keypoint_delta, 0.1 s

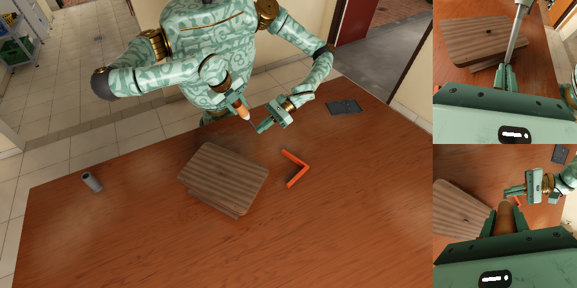R 19 529 620, 39 91 16, 84 -42 34, 34. L 92 676 648, -80 50 -32, -37 0 93, 2. Base. Camera 840, -9 75 65, 99 11 0

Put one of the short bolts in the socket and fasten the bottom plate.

R500499500508496504492504497 L499500500498499505501499497 B500500500
